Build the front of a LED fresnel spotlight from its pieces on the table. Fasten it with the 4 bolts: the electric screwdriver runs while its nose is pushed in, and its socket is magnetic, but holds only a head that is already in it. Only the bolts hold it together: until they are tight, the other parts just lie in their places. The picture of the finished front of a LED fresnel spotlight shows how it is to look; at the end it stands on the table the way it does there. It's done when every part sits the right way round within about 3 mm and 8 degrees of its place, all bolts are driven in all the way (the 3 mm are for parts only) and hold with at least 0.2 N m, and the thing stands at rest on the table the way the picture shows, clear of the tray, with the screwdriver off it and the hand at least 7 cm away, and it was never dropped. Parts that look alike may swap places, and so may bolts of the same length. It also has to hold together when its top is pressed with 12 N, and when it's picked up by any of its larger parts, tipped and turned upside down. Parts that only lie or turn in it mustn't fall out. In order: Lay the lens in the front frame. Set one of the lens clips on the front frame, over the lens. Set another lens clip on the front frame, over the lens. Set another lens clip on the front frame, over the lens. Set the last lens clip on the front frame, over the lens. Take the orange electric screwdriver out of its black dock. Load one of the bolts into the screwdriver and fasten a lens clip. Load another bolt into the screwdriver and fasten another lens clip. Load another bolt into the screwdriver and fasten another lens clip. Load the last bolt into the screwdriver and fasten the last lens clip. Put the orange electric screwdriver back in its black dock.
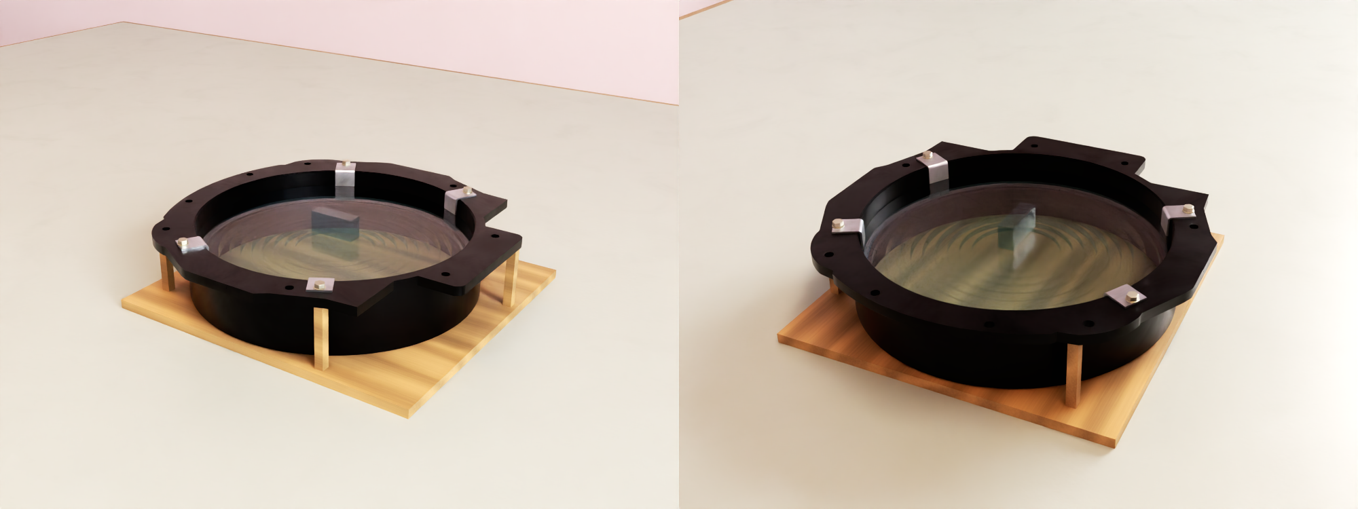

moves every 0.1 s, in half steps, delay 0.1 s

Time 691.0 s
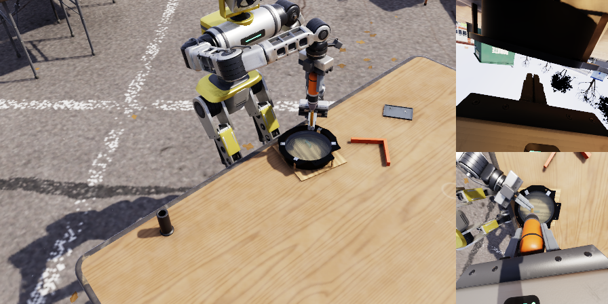C543 R555725567500600500572500430036e488682543 L555771566479511403598501479001e571771691

R499502502500394500500
hold
R500502500500524500500
R500500500502558501500
R500500500500536500500
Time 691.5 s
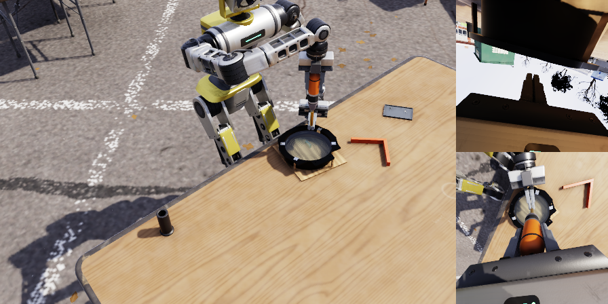C543 R555725567500600500598500479036e489685543 L555771566479511403598501479002e571771691

R499502502500510500500
hold
hold
hold
hold
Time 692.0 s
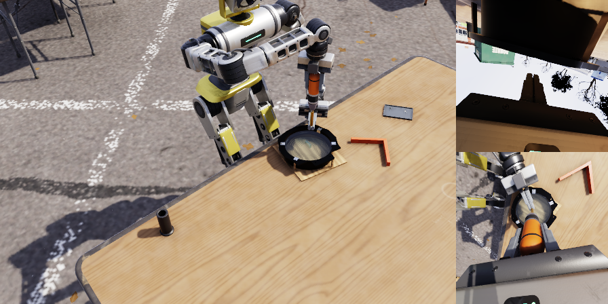C543 R555725567500600500593500463036e488685543 L555771566479511403598501479001e571771691

hold
hold
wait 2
R500500500
hold
hold
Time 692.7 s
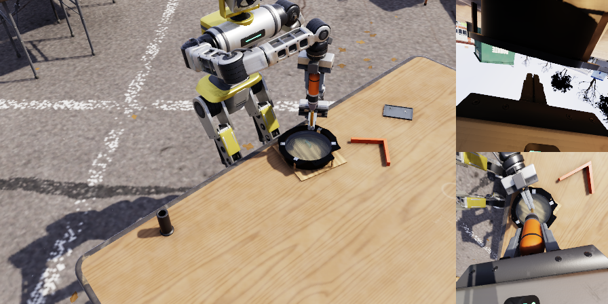C543 R555725567500600501593500464036e488685543 L555771566479511403598501479001e571771691

hold
hold
hold
hold
hold
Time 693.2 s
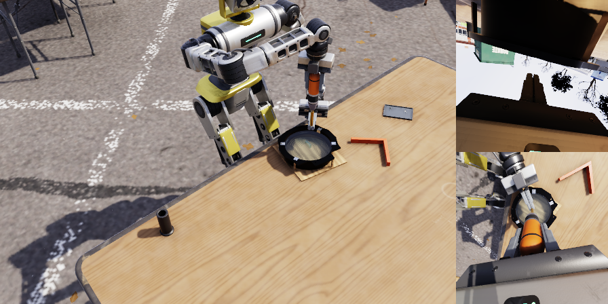C543 R555725567500600501593500464036e488685543 L555771566479510403598501479001e571771691

hold
hold
L499498502500500500514
hold
hold
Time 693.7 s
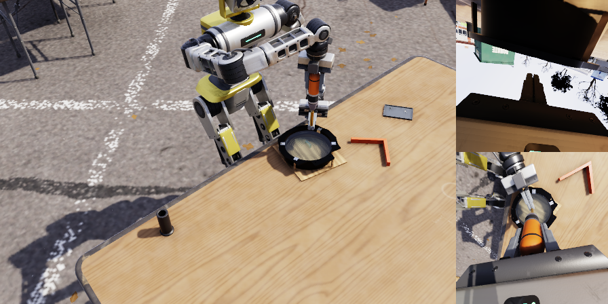C543 R555725567500600501593500464036e488685543 L555771566479511403598501479002e571771691

hold
hold
R500490500
R500484500 L500502500
R499476502
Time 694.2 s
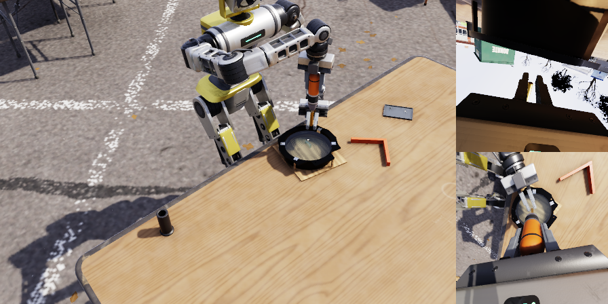C543 R555726567500600501593501464036e488685543 L555770566479510403598501479015e571771691

R499472502
R500474503
R502480501
R500486500
hold
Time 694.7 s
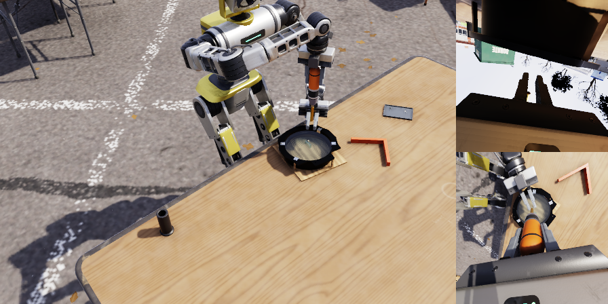C543 R555720567500600501593501464036e489682544 L555770566479510403598501479015e571771691

hold
hold
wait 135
R498494499500502500500e494488501 L500496500
R495488496500504500500 L503492500502500497494
R483484492500510500500e480482497 L504488495508500493500
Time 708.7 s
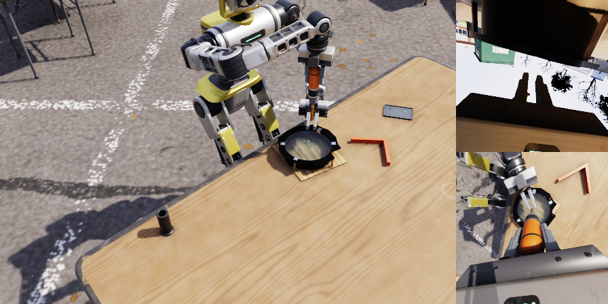C543 R555719567500600501593501463036e488681544 L555770566479511403598501479015e571771691

R469484484500520500500 L506488489514502488500
R458486475500528500500 L509490485521502483500
R452490468500532500500 L512494484526504480500
R447492467500536500500 L514496483530504478500
R446494468500538500500 L514496483530506478500
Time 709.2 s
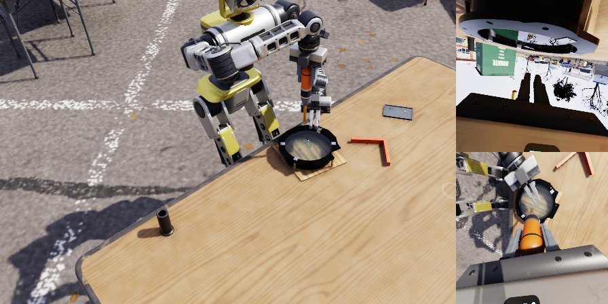C543 R546716561500600501584500445036e479678540 L557768563479528406597492476008e570773684

R446494468500536500500 L512498484529506479500
R447494467499536502500 L512500484529506479500
R447492467499536502500 L512498484530508481500
R449492468500536500500 L514498485530510481500
R450490466500534500500 L511496486529510482500
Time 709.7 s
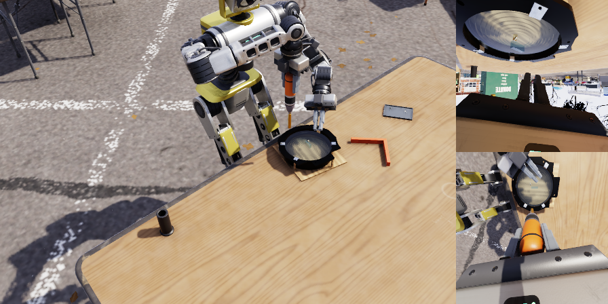C543 R532715552500600500560500420036e464678536 L560767559482556419592481466008e579769667

R450490466500534500500 L511496486529510482500
R451488465500536500500e447496499 L510496487528510484500
R453488463500536500500 L507496488528512484500
R454488464500534500500 L499500494528512484500
R454490464500534500500e454498504 L493504502527512485500
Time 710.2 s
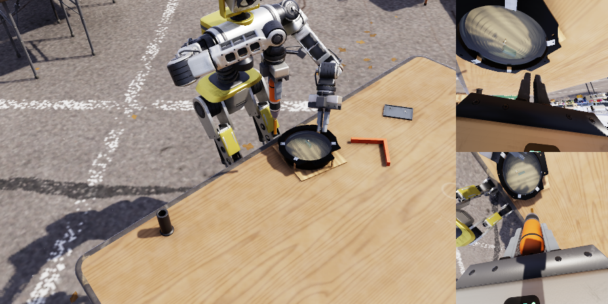C543 R518713543501600500530500405036e449679535 L563766555486578439584477451008e586759649

R457492464500534500500e454490510 L487508513528512487500
R461492465500532500500 L484510521528514487500
R469492471500524500500 L483510522530514488500
R478494480499516502500 L486510522530514488500e507464465
R487496490499508502500 L486512525530516488500e515456468
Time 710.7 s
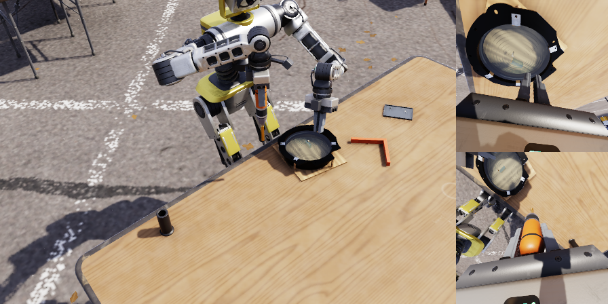C543 R508711533501600501501501400036e439679536 L560769558491593464574482436008e587752638

L486512525530516491500e512456469
R500496500 L486512525530514491500e506460469
L486512525529514492500e502462471
L488520519524512496500e503470480
L493528512516508495500e504478488
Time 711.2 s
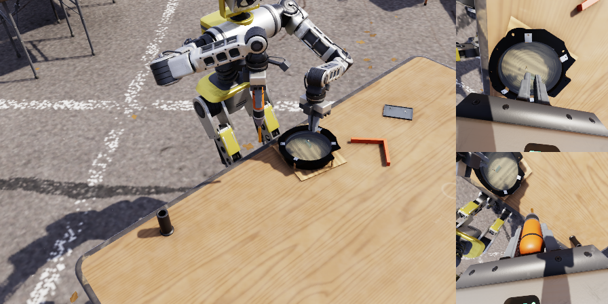C543 R506711532500600500497500400036e437678536 L556772565498600492563495422008e590741629

L497528508510504497500e506486495
L499524504
L500514500e505496504
L500506500
hold
